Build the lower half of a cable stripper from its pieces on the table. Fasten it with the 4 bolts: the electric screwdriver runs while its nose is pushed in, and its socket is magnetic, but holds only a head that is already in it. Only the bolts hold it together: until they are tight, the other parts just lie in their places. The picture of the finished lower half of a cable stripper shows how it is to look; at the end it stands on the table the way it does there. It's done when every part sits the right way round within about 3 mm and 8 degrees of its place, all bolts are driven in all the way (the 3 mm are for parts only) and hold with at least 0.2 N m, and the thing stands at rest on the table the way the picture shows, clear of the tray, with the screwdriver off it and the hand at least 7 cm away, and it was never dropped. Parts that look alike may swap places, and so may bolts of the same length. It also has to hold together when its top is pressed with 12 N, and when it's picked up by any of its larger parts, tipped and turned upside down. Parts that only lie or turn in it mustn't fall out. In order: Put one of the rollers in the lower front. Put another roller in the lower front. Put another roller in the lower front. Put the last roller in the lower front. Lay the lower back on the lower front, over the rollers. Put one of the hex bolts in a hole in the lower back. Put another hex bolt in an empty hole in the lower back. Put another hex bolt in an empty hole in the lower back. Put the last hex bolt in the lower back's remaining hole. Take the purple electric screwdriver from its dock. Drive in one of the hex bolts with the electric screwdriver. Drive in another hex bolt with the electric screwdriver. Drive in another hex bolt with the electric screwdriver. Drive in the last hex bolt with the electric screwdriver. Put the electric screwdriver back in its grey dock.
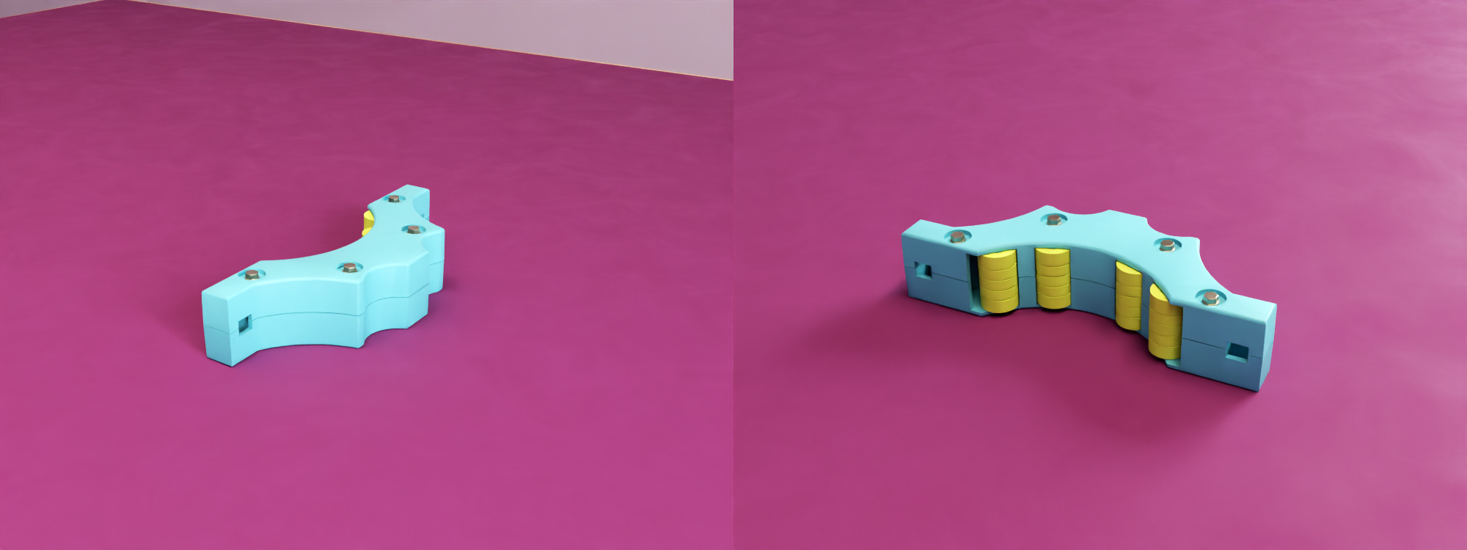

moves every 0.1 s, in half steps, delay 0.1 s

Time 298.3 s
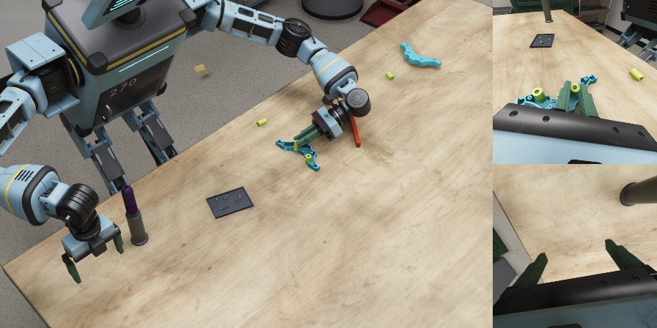C545 R401790459500600500573500568110e331734492 L527806579414542469476521595017e528762654

L500500497
hold
L496500499506500497500
L496500496516500493500e507482499
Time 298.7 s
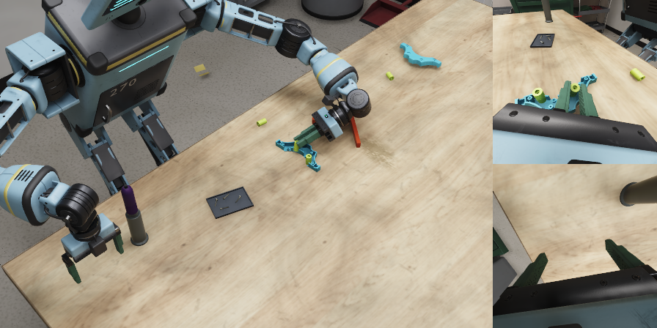C545 R401790459500600500573500568110e331734492 L527806578415542470476520595017e528762653

L497500494523500489500
L499500496524500488500
L499500496521500487500
L500502497520500489500
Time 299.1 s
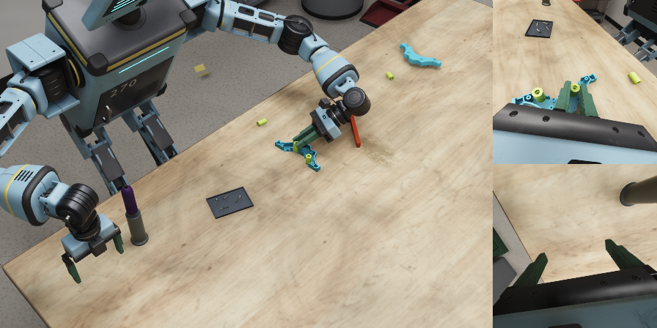C545 R401790459500600500573500568110e331735492 L526806577418553477477506597017e529758652

L500504497513500493500
L500504497
hold
L500502500
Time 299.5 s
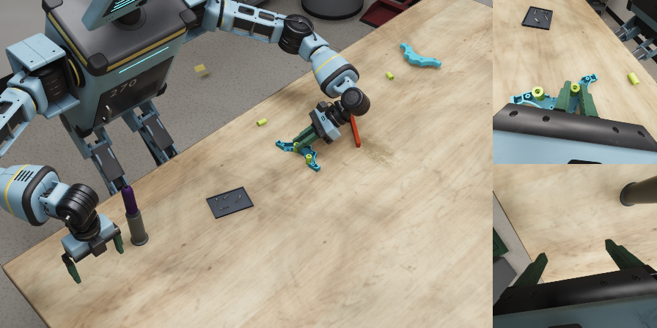C545 R401790459500600500573500568110e331735492 L526806576421558482477500597017e529757650

hold
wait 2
L500500500500500500515
L500500500500500500508
hold
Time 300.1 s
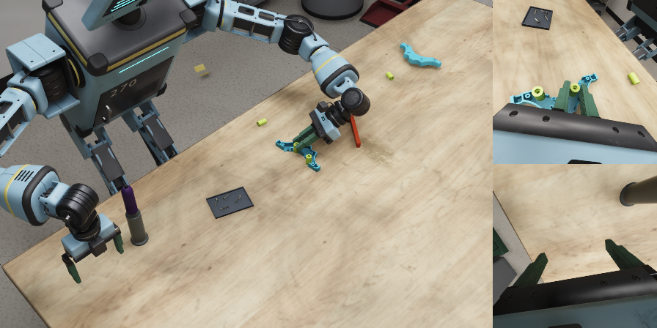C545 R401790459500600500573500568110e331735492 L526807577421558482477500597027e529757650

hold
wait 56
R500494500 L500498500
R500486500 L500492500
R497470500 L500484500
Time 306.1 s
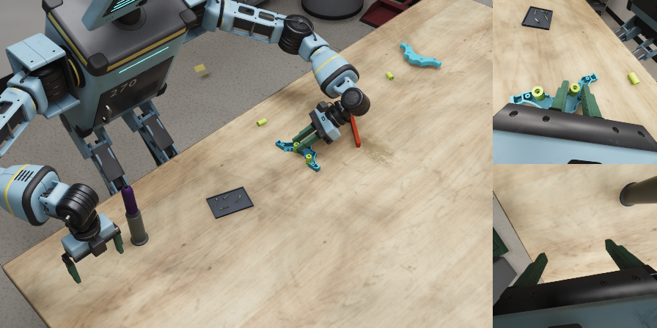C545 R401790459500600500573500568110e331735492 L526806577421558482477500597025e529757650

R497454500 L499476501
R501436499 L499472501
R504422499 L501472501
R503416500 L501478501
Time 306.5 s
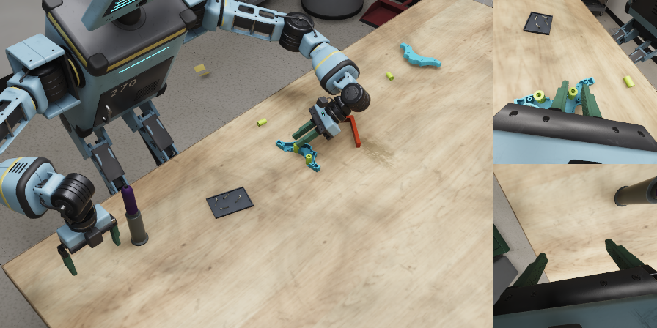C545 R400780459500600500573500568110e331732492 L526802577421558481477500597025e530755652

R499416501e510468499 L501484501
R497422503 L501490501
R499432501 L500496500
R499452501
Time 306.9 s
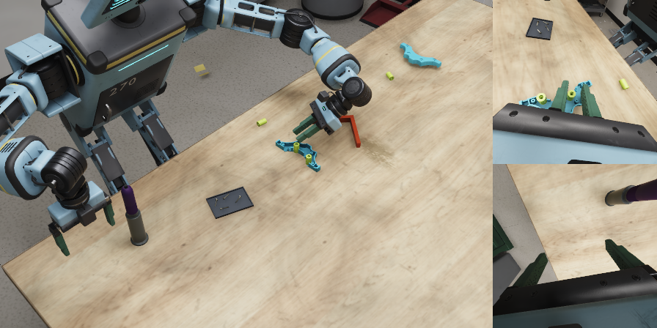C545 R401762460501600500573500568110e333726492 L526797577421558481477500597025e530752652

R499464499
R499480499
hold
hold
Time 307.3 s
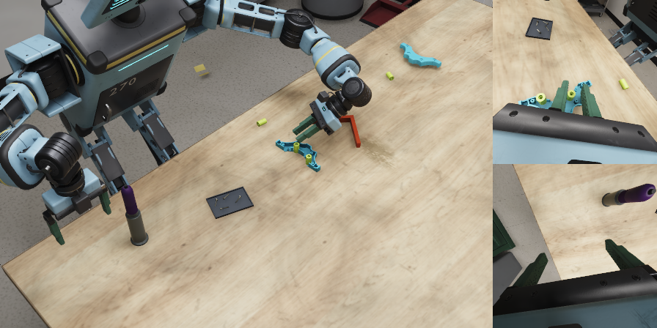C545 R400753460500600500573500568110e334724492 L526798577421558482477500597025e530753652

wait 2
R500500500
B499502500
B497509500
B494517500
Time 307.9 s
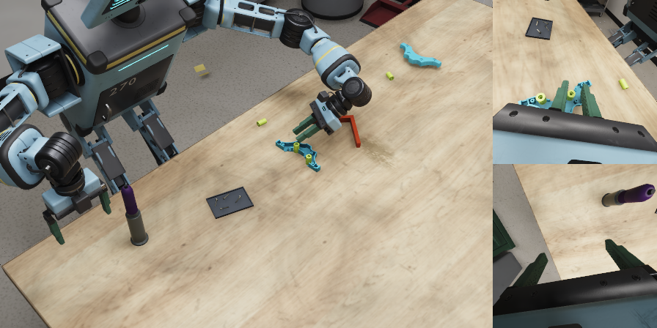C545 R400754460500600500573500568110e335724492 L526798577421558482477500597025e530752652

B492524499
B491526499
B491524500
B493519500
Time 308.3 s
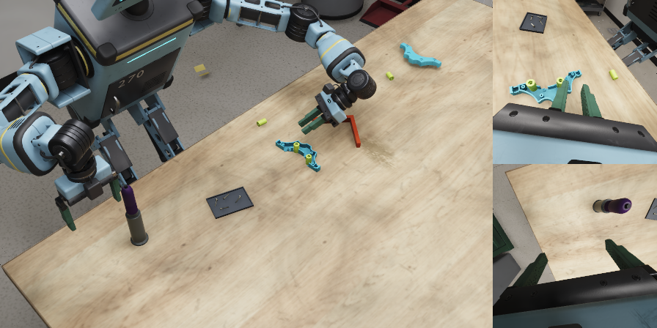C545 R406753470500600500573500568110e339724500 L531798587421558482478500597025e535752661

B496511500
B499504500
B501504500
B501510500
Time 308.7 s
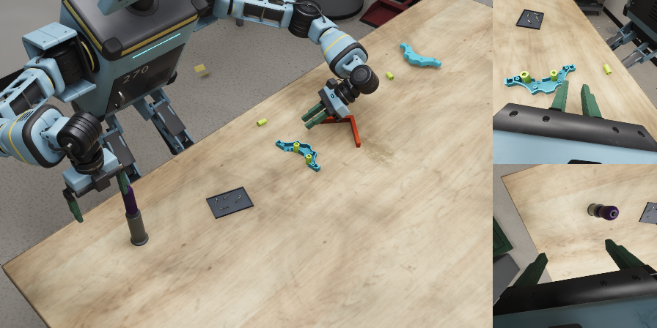C545 R408753474500600500573500568110e342724506 L534798591421558482477500597025e538753666

B500517500
B500522500
B500526500
B500530500
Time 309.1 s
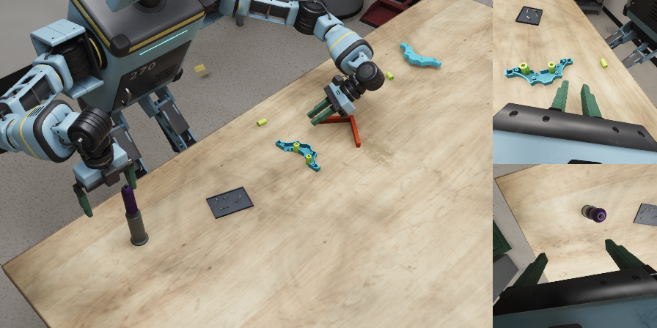C545 R413753479500600500573500568110e347724510 L539798596421558482478500597025e543752670

B500533500
B500535500
B500535500
B500535500
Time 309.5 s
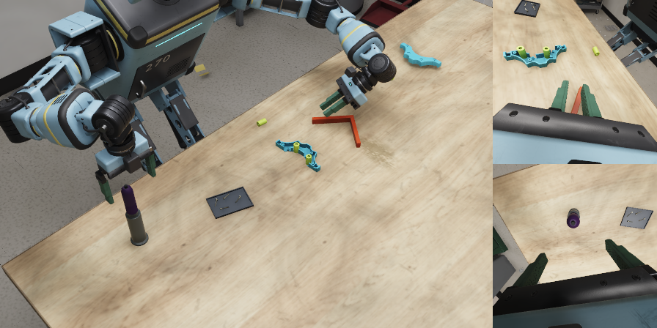C545 R424753489500600500573500568110e357724520 L550798606421558482477500597025e553752680

B500534500
B500532500
B500529500
B500525500
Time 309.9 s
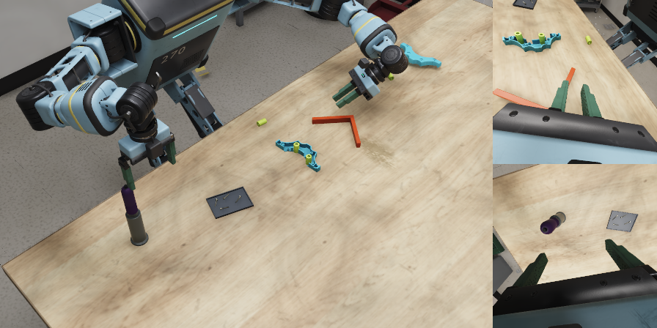C545 R435753499500600500573500568110e368724530 L561798616421558482477500597025e564752690

B500521500
B500516500
B500510500
hold
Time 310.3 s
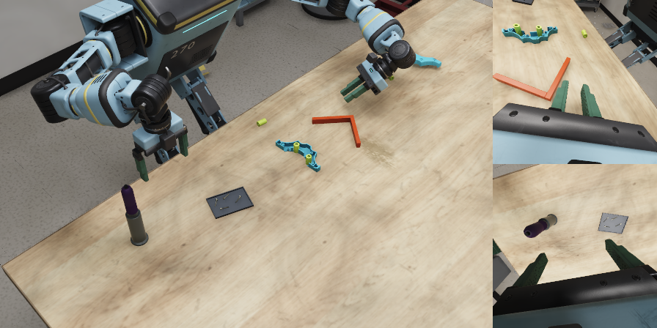C545 R442753505500600500573500568110e376724537 L568798622421558482477500597025e572753698

hold
hold
hold
hold
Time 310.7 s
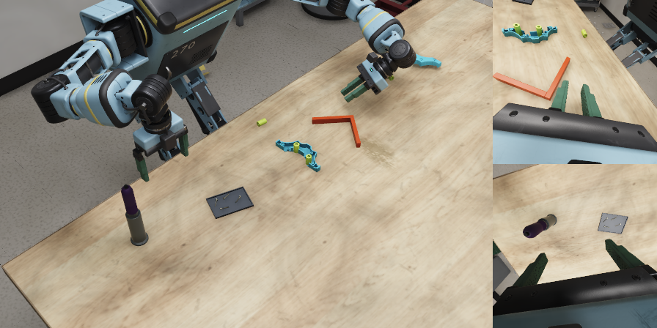C545 R441754505500600500573500568110e376724537 L567798622421558482478500597025e572753697

hold
hold
hold
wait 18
R501500501500500500460 L500500500500500500511
